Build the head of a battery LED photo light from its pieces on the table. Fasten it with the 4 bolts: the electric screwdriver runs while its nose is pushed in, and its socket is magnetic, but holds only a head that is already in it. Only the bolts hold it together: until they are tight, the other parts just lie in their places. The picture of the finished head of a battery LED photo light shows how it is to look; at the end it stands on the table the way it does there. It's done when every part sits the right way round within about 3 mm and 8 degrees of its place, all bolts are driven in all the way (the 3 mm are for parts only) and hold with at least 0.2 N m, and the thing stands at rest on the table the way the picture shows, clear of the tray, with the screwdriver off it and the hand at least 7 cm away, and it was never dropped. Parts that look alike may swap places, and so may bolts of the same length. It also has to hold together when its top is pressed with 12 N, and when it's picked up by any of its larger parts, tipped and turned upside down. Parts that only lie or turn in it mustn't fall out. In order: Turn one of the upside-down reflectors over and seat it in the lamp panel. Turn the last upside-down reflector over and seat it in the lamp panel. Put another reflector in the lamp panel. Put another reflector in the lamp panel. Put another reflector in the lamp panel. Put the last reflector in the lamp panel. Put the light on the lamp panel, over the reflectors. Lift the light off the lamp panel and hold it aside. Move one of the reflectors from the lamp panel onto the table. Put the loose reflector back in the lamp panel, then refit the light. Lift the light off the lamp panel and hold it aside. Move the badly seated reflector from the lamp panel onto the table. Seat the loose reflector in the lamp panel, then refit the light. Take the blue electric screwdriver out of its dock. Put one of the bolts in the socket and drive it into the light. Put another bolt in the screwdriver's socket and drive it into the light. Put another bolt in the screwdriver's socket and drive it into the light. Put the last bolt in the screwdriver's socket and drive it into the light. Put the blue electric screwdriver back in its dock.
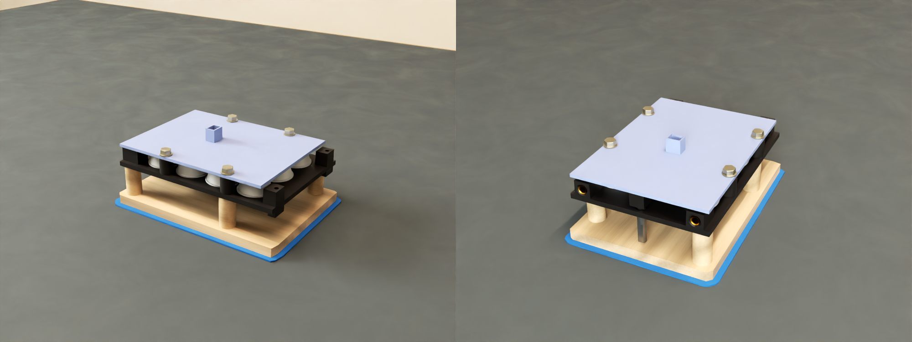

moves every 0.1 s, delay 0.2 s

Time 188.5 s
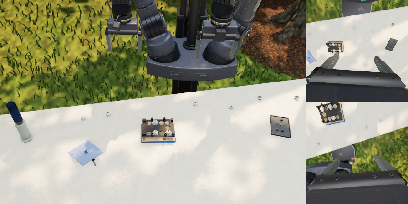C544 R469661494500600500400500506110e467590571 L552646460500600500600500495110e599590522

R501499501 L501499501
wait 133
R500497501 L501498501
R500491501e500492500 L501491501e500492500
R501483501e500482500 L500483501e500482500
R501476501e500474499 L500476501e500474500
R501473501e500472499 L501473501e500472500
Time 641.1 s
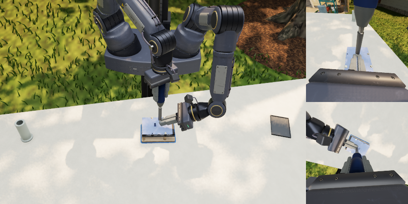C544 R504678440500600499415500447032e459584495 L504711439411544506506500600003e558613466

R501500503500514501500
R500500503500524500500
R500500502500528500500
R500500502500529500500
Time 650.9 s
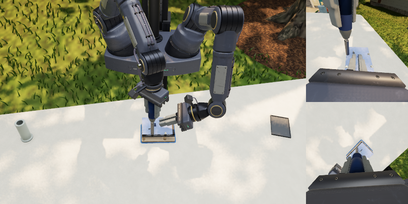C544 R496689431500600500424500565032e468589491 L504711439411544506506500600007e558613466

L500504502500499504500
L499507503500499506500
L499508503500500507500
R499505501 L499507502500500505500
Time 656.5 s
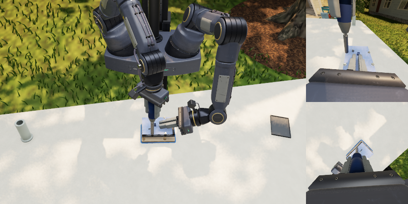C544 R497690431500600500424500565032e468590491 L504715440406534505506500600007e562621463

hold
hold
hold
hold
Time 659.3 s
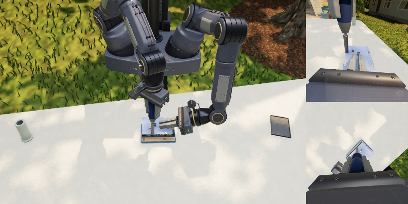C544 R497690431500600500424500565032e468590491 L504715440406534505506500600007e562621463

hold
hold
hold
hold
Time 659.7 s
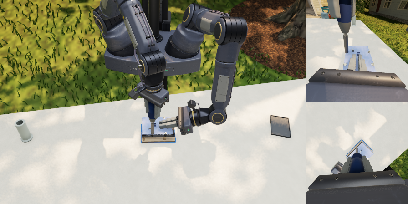C544 R497690431500600500424500565032e468590491 L504715440406534505506500600007e562621463

hold
R499505502
hold
hold
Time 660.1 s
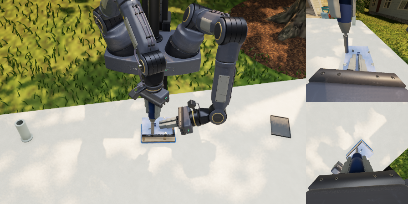C544 R497690431500600500424500565032e468590491 L504715440406534505506500600007e562621463

hold
hold
hold
hold
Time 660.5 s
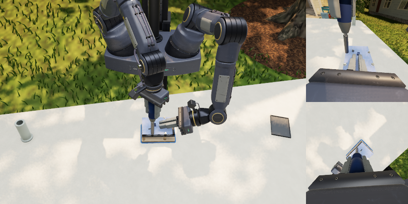C544 R497690431500600500424500565032e468590491 L504715440406534505506500600007e562621463

hold
hold
hold
hold
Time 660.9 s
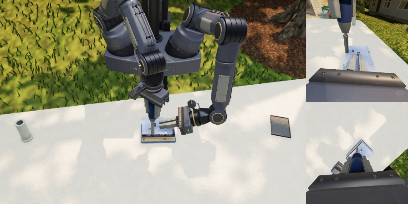C544 R497690431500600500424500565032e468590491 L504715440406534505506500600007e562621463

hold
hold
hold
hold
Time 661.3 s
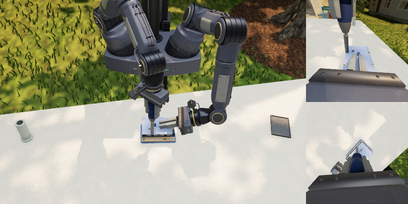C544 R497690431500600501424500565032e468590491 L504715440406534505506500600007e562621463

hold
hold
hold
hold
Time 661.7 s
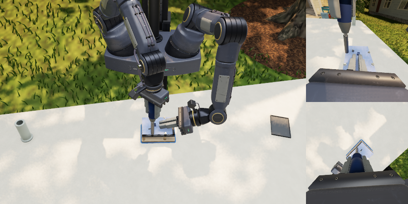C544 R497690431500600500424500565032e468590491 L504715440406534505506500600007e562621463

hold
hold
hold
hold
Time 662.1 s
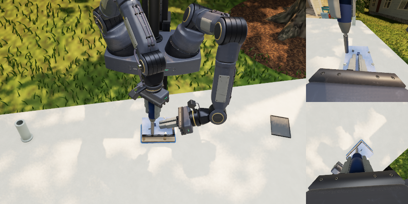C544 R497690431500600500424500565032e468590491 L504715440406534505506500600007e562621463

R499505501
hold
hold
hold
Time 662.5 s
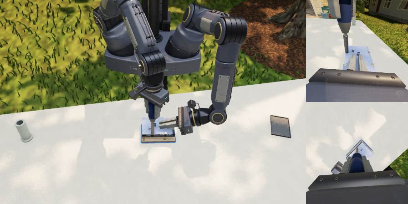C544 R497690431500600500424500565032e468590491 L504715440406534505506500600007e562621463

hold
hold
hold
hold
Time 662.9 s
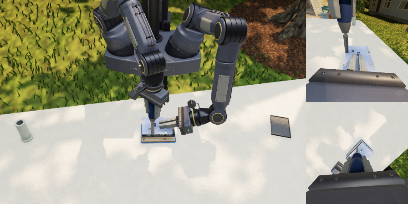C544 R497690431500600500424500565032e468590491 L504715440406534505506500600007e562621463

hold
hold
hold
hold
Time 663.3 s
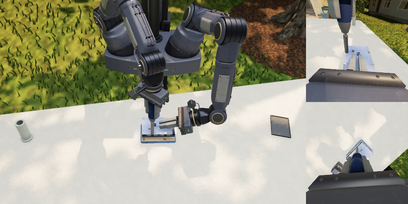C544 R497690431500600500424500565032e468590491 L504715440406534505506500600007e562621463

hold
hold
hold
hold
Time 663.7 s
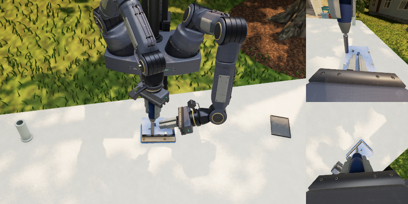C544 R497690431500600500424500565032e468590491 L504715440406534505506500600007e562621463

hold
hold
hold
hold
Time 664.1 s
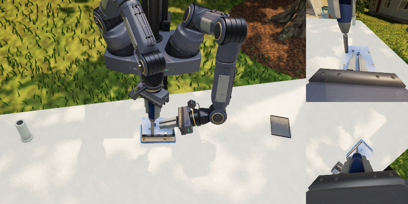C544 R497690431500600500424500565032e468590491 L504715440406534505506500600007e562621463

hold
hold
hold
hold
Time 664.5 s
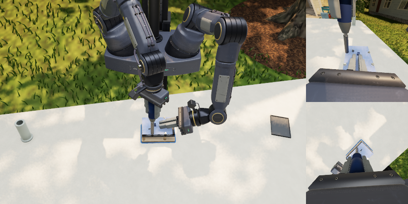C544 R497690431501600501423500564032e468590491 L504715440406534505506500600007e562621463

hold
hold
hold
hold
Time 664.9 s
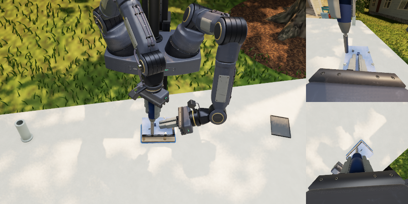C544 R497690431500600500424500565032e468590491 L504715440406534505506500600007e562621463

hold
hold
hold
hold
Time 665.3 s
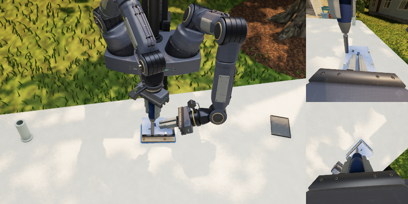C544 R497690431500600501424500565032e468590491 L504715440406534505506500600007e562621463

hold
hold
hold
hold
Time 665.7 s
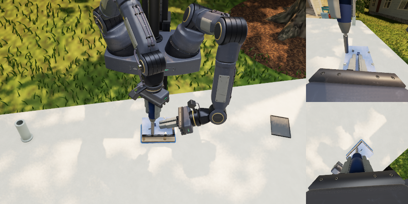C544 R497690431500600500424500565032e468590491 L504715440406534505506500600007e562621463

hold
hold
hold
hold
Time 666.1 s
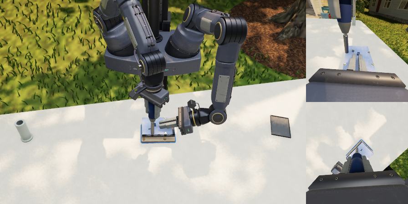C544 R497690431500600500424500565032e468590491 L504715440406534505506500600007e562621463

hold
hold
hold
R499505502
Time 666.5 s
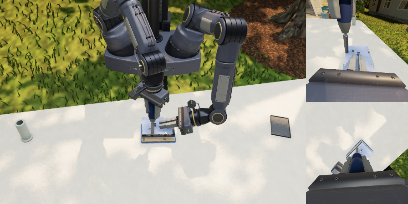C544 R497690431500600500424500565032e468590491 L504715440406534505506500600007e562621463

hold
hold
hold
hold
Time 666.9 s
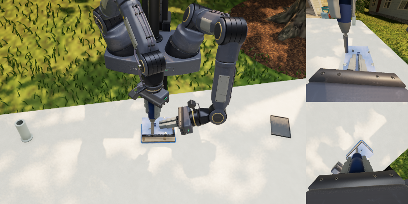C544 R497690431500600500424500564032e468590491 L504715440406534505506500600007e562621463

hold
hold
R499506501
R500505502
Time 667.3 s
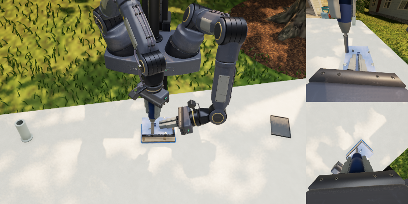C544 R497690431500600500424500565032e468590491 L504715440406534505506500600007e562621463

hold
hold
hold
hold
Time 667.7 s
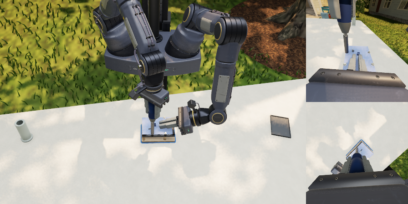C544 R497690431500600500424500565032e468590491 L504715440406534505506500600007e562621463

hold
hold
hold
hold
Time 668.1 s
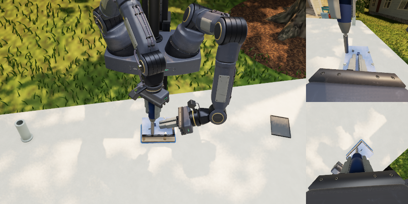C544 R497690431500600500424500565032e468590491 L504715440406534505506500600007e562621463

hold
hold
hold
hold
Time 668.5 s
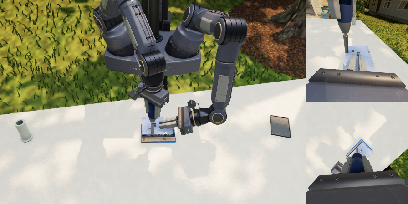C544 R497690431500600500424500565032e468590491 L504715440406534505506500600007e562621463

hold
hold
hold
hold
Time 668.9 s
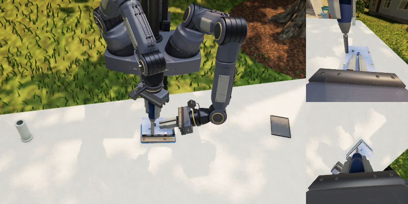C544 R497690431500600500424500565032e468590491 L504715440406534505506500600007e562621463

hold
hold
hold
hold
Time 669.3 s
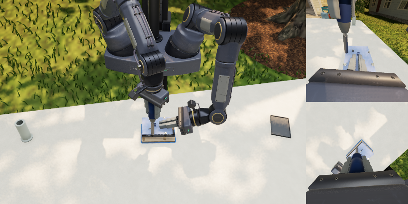C544 R497690431501600500424500565032e468590491 L504715440406534505506500600007e562621463

hold
hold
hold
hold
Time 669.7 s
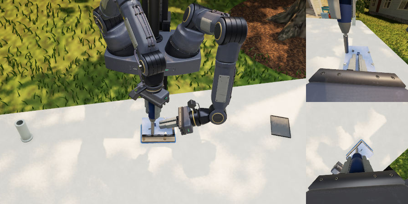C544 R497690431500600500424500565032e468590491 L504715440406534505506500600007e562621463

hold
hold
R499505501
hold
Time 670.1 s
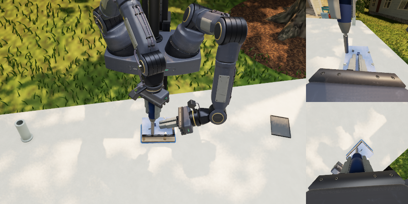C544 R497690431500600500424500565032e468590491 L504715440406534505506500600007e562621463

hold
R498505502
R499505502
hold
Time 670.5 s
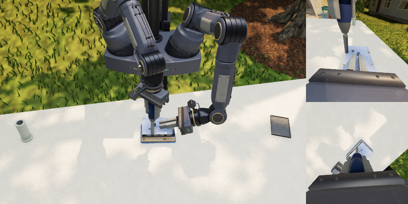C544 R497690431500600500424500565032e468590491 L504715440406534505506500600007e562621463

hold
hold
hold
hold
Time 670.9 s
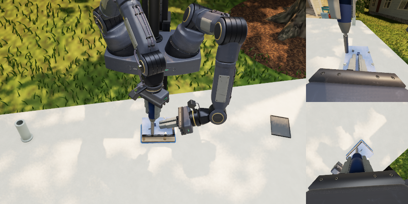C544 R497690431500600500424500565032e468590491 L504715440406534505506500600007e562621463

hold
R499504502 L500500501
R499496502 L500492501499501499500
R498484502 L500483500496502498500
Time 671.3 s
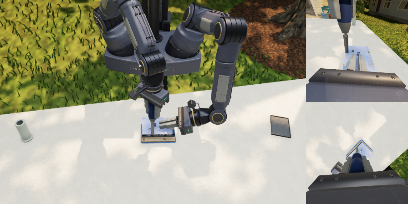C544 R497690431500600500424500565032e468590491 L504715440406534505506500600007e562621463

R494471503 L500482501487505495500
R490460505 L500488502478509492500
R479463512 L499492502473512490500
R468474519 L498494500473514490500e489480509
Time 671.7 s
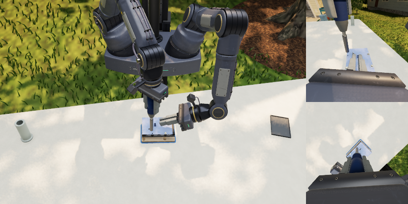C544 R495682431500600500424500565032e466587493 L504710440408540505511513599007e562615465

R459481523 L497495500473516490500
R456487524 L496497500474516490500
R455489525 L495498500474517490500
R456490525 L494498500475518490500
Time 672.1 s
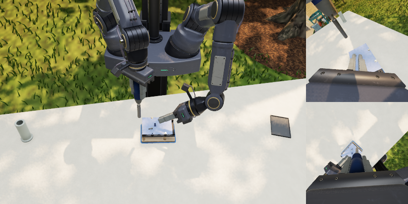C544 R481672439501600500424500565032e457578503 L504708439416555505535546582007e558606470

R457490526 L492499500476519490500
R459490526 L492499500477520490500
R458488526 L491500500478521489500e482489507
R458488525500500501500 L492500499479521490500
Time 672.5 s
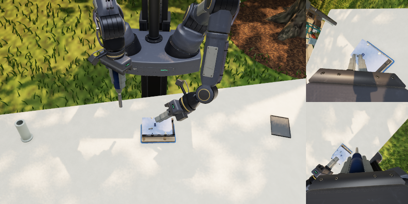C544 R463668449501600500424500565032e444572514 L501707439427568504561563548007e554600473

R458490524 L492500499480522490500
R460492523 L493500498481523489500
R467497519 L493500498481524489500
R477503514 L494499499482525489500
